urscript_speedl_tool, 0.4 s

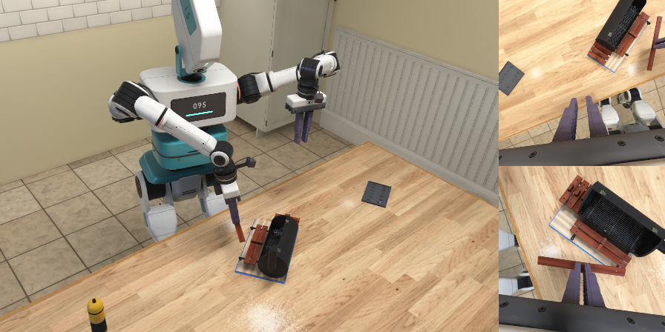R 11 976 1162, 19 98 5, 23 1 -97, 7. L 226 797 1389, 0 100 0, -90 0 -44, 19. Base. Camera 1094, 3 55 83, 100 -6 0

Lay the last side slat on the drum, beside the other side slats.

speedl(in_tool([0.020, 0.035, 0.032, -0.07, -0.39, 0.56]), a=5) # right
rq_move(255) # right
speedl(in_tool([0.000, 0.000, 0.000, 0.00, 0.00, 0.00]), a=5) # left
rq_move(218) # left
set_base([0.000, 0.000, 0.000])
